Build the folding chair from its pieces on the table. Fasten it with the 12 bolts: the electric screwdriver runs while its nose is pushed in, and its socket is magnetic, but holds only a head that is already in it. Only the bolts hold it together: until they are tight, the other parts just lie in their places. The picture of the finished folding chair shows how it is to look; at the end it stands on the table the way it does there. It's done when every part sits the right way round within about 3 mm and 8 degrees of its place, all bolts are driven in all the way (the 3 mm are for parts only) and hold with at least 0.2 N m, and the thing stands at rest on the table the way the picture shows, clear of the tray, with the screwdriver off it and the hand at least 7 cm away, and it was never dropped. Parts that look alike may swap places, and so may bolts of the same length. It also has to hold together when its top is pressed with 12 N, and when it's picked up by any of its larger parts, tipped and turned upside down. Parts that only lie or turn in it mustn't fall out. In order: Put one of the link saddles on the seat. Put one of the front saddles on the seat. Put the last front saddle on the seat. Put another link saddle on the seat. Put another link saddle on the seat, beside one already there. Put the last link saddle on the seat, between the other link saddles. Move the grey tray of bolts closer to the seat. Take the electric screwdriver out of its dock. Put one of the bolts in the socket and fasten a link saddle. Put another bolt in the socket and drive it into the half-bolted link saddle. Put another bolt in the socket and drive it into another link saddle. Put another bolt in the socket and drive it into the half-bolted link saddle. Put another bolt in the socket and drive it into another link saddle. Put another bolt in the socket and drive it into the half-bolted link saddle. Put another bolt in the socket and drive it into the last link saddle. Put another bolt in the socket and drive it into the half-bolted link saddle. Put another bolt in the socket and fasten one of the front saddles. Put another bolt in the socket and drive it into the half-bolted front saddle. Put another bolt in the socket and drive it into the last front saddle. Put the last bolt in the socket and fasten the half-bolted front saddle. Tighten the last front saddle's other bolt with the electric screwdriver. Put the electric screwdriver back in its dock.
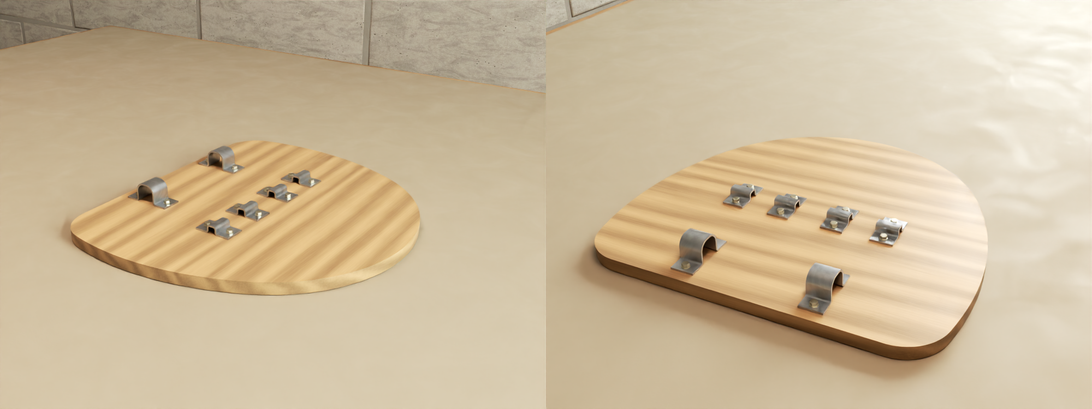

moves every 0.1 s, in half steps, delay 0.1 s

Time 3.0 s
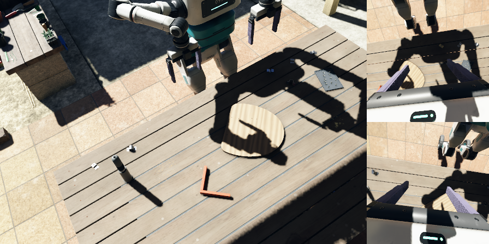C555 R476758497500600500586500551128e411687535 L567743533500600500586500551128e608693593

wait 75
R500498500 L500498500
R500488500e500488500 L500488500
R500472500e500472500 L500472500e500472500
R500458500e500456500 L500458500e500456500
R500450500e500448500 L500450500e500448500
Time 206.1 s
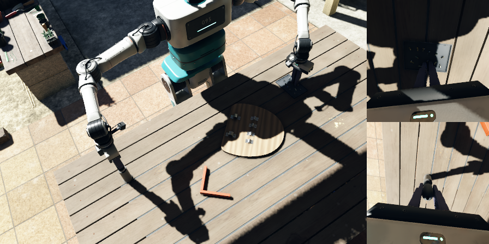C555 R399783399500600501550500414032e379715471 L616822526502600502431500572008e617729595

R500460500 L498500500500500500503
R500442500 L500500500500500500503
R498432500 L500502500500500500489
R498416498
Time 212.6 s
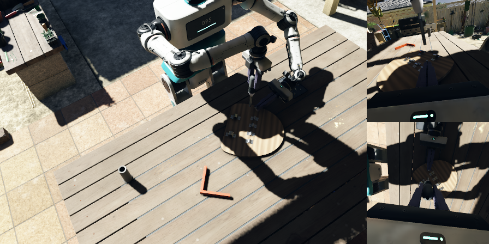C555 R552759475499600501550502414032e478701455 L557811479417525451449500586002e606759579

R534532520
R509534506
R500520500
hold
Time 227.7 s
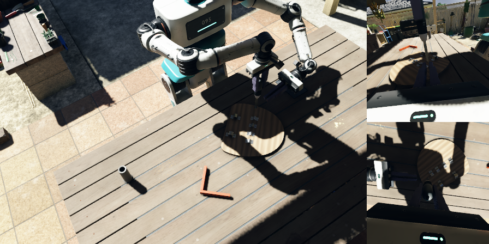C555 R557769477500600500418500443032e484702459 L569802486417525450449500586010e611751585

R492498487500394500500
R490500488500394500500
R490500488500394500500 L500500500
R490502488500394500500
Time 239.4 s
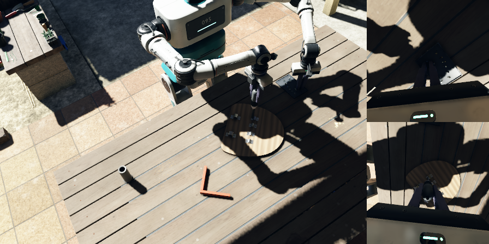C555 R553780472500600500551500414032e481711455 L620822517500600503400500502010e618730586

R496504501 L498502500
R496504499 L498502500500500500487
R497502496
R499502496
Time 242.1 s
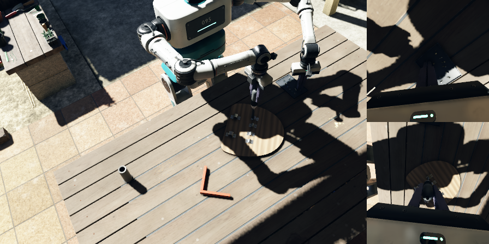C555 R553780472500600500551500414032e480711455 L620822517500600503400500502002e618730586

R495502497
R497502496
R502502498
R504502497
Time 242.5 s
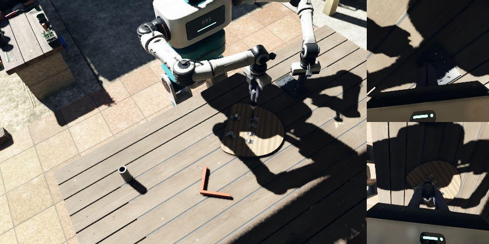C555 R553780472501600501551500414032e479711455 L620822517500600503400500502002e618730586

R506502499
hold
R502502502
hold
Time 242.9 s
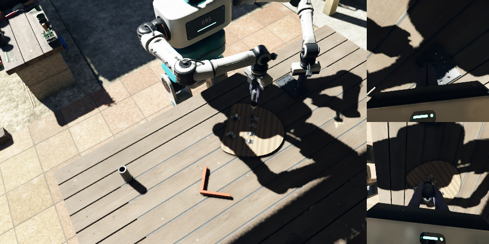C555 R553780472500600501551501414032e481711455 L620822517500600503400500502002e618730586

R500502502
hold
R500502500
hold
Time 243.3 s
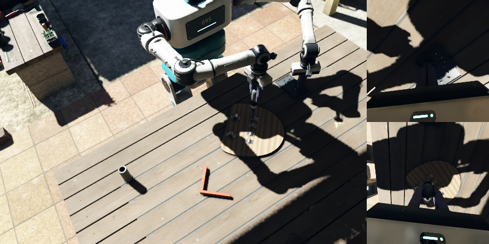C555 R553780472500600500551500414032e480711455 L620822517500600503400500502002e618730586

R502502500
hold
R502504502
hold
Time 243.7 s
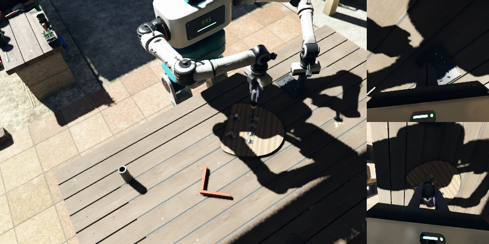C555 R553780472500600500551500414032e480711455 L620822517500600503400500502002e618730586

hold
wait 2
L500494500
R504506499 L500472500
R504508499 L495450493496506501500
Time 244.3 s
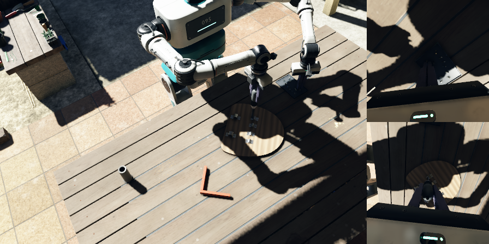C555 R553780472500600500551500414032e481711455 L620822517500600503400500502002e618730586

R502510500 L471446475480518501500
R500510500 L444458457466530504500
L423478440455542510500
L409494433448548515500e494496538
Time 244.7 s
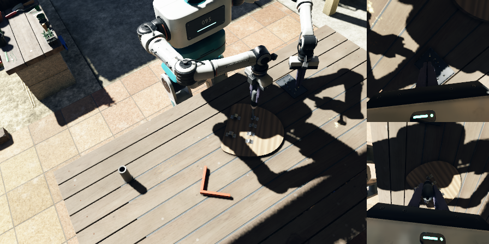C555 R554781472500600501551501414032e481711455 L614811512499599489401500514002e618726592

R501510496 L403494434445550520500
L400490438448550525500
L398490441451550531500
L400492438453550535500
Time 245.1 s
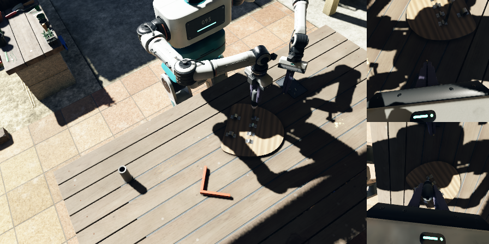C555 R554781472500600500551500414032e480711455 L593809499475587457413499549002e617727598

L403490442456548538500
L404492448462546539500
L408504449467540534500
L418518451477530528500
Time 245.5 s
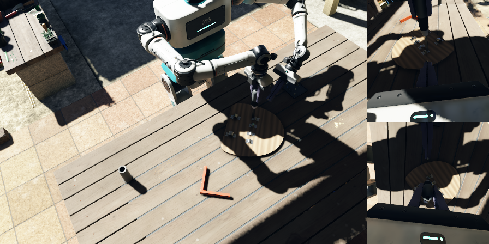C555 R554781472501600500551500414032e480711455 L571807487437560450437498578002e615739590

L441534464489516516500
L463542476
L481534487
L493522495
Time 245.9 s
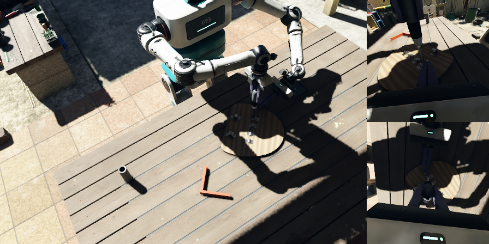C555 R554781472500600500551500414032e480711455 L557814479423545455449500586002e609754578

L500516500
L502516502
hold
hold
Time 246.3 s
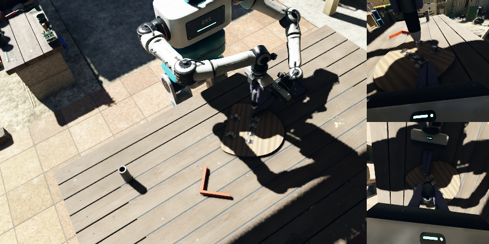C555 R554781472501600500551500414031e480711455 L556817479423545454449500586002e609755577

hold
hold
hold
hold
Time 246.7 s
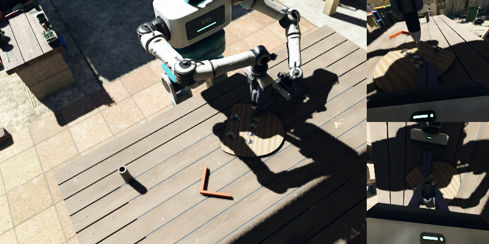C555 R554781472500600500551500414032e480711455 L556817479423545454449500586002e608755577

R498506498
R498502500
hold
hold
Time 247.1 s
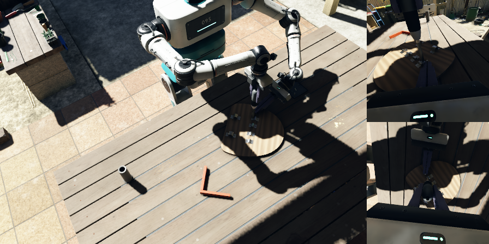C555 R554781472500600500551500414032e480711455 L556817479423545454449500586002e608755577

hold
hold
hold
hold
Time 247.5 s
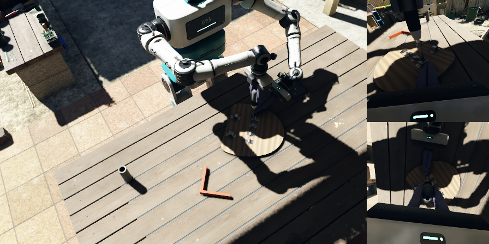C555 R554780472500600500551500414032e480711455 L556817479423545454449500586002e609755577

hold
R500508498
R500510500
R500510500
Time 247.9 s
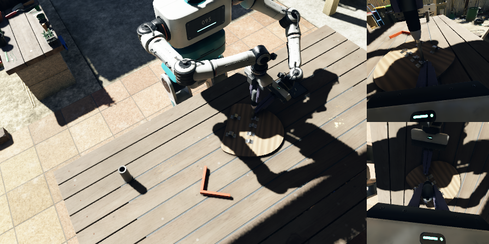C555 R554781472500600500551500414032e480711455 L556817479423545454449500586002e608755577

hold
hold
hold
hold
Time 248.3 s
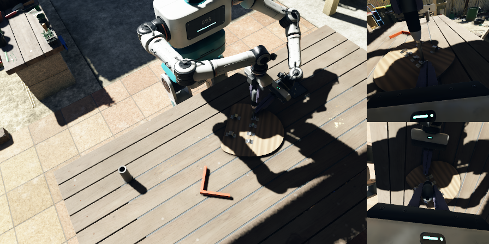C555 R554781472500600500551500414032e480711455 L556817479423545454449500586002e608755577

hold
hold
hold
hold
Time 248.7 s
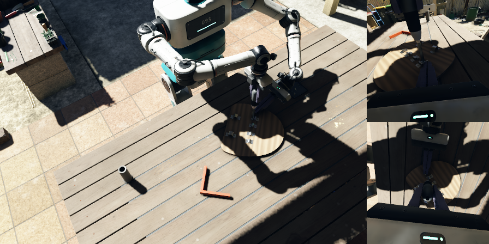C555 R554781472500600500551500414032e480711455 L556817479423545454449500586002e608755577

hold
hold
hold
hold
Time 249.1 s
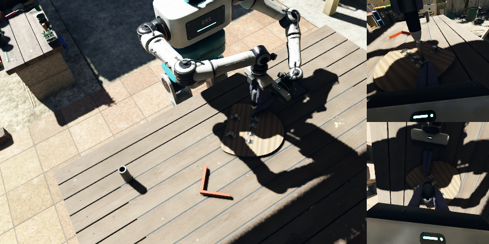C555 R554781472500600500551500414032e480711455 L556817479423545454449500586002e608755577

hold
hold
hold
hold
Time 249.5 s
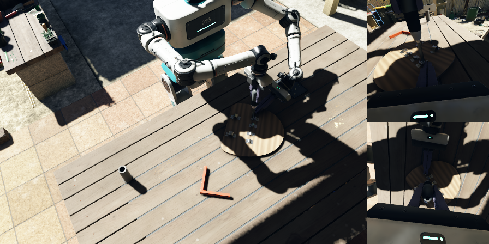C555 R554781472500600500551500414032e480711455 L556817479423545454449500586002e608755577

R500504498
R500502498
hold
hold
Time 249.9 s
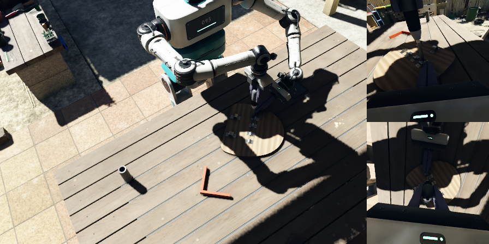C555 R554780472500600500551500414032e480711455 L556817479423545454449500586002e608755577

hold
hold
hold
hold
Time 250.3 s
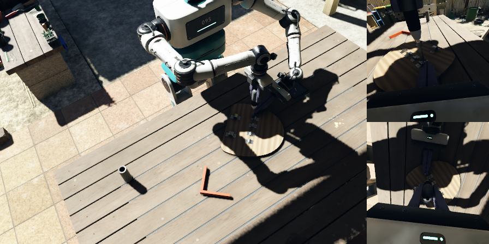C555 R554780472500600500551500414032e480711455 L556817479423545454449500586002e609755577

R500506500
R500508500
R500510500
R500510498
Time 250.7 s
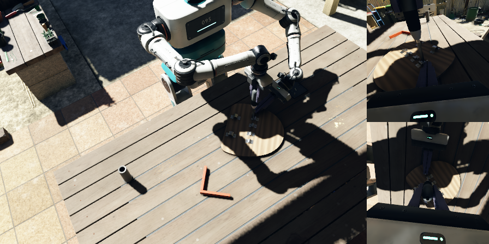C555 R554781472500600500551500414032e480711455 L556817479423545454449500586002e608755577

hold
hold
R500508500
hold
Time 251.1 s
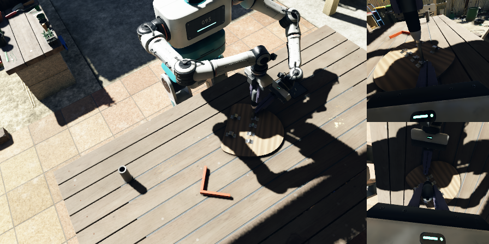C555 R554781472500600500551500414032e480711455 L556817479423545454449500586002e608755577

hold
hold
hold
hold
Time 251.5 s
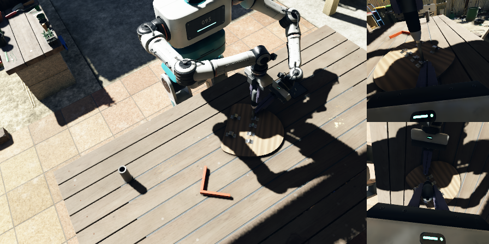C555 R554781472500600500551500414032e480711455 L556817479423545454449500586002e608755577

hold
hold
hold
hold
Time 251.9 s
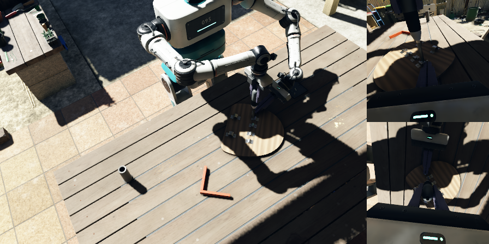C555 R554781472500600500551500414032e480711455 L556817479423545454449500586002e608755577

hold
hold
hold
R500506498
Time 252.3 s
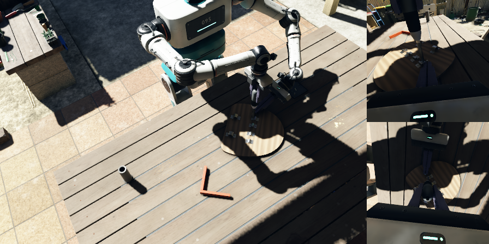C555 R554781472500600500551500414032e480711455 L556817479423545454449500586002e608755577

R500502498
R500502498
hold
hold
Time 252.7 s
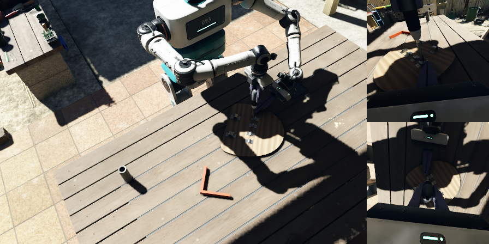C555 R554780472500600500551500414032e480711455 L556817479423545454449500586002e608755577

hold
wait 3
R500506500
R500510500
R500512500
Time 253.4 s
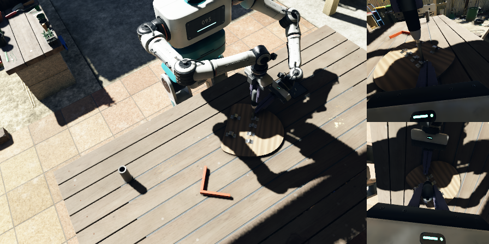C555 R554780472500600500551500414032e480711455 L556817479423545454449500586002e608755577

hold
hold
hold
R500508498
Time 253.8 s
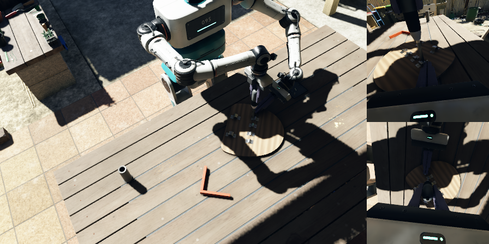C555 R554781472500600500551500414032e480711455 L556817479423545454449500586002e608755577

hold
hold
hold
hold
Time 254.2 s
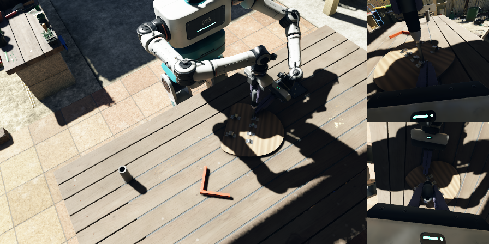C555 R554781472500600500551500414032e480711455 L556817479423545454449500586002e608755577

hold
hold
hold
hold
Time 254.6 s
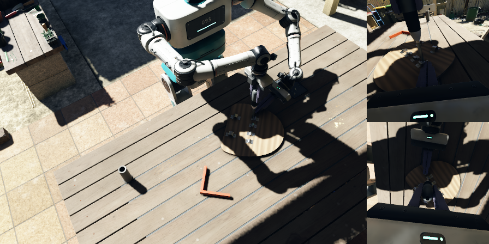C555 R554781472500600500551500414032e480711455 L556817479423545454449500586002e608755577

hold
hold
hold
hold
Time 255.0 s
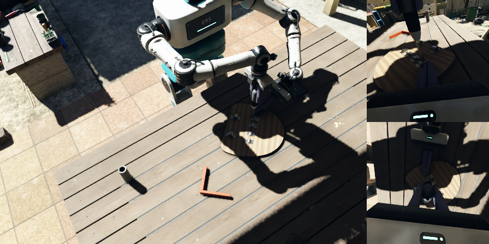C555 R554781472500600500551500414032e480711455 L556817479423545454449500586002e608755577

R500504500
R498502500
hold
R500504500
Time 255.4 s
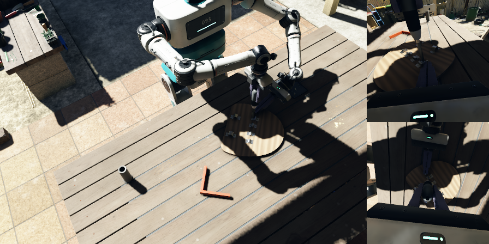C555 R554780472500600500551500414032e480711455 L556817479423545454449500586002e608755577

hold
hold
hold
hold
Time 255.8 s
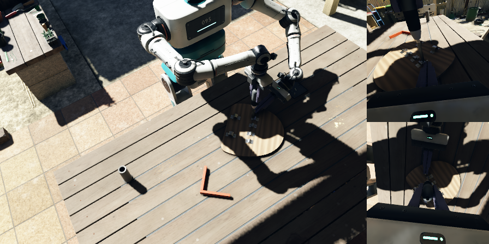C555 R554780472500600500551500414032e480711455 L556817479423545454449500586002e609755577

hold
hold
hold
hold
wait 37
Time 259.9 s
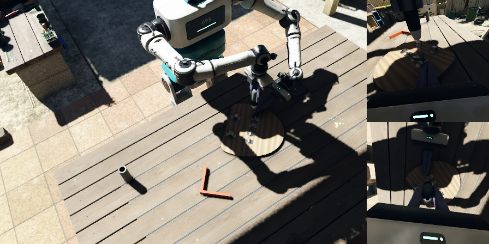C555 R554780472500600500551500414032e480711455 L556817479423545454449500586002e608755577

hold
hold
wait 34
R502502500
hold
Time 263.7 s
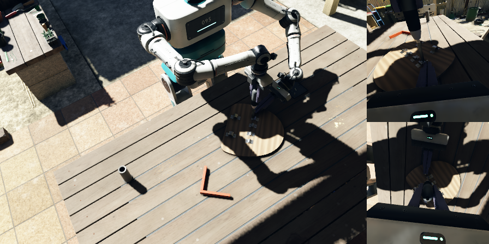C555 R554780472500600500551500414032e480711455 L556817479423545454449500586002e608755577

R502500500
hold
hold
hold
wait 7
